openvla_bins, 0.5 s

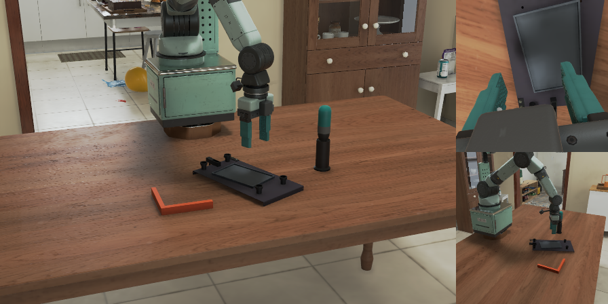R 75 -35 1708, 1 93 36, -68 26 -68, 64. Camera 685, -1 -94 -35

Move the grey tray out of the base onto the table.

104 185 141 128 122 125 173
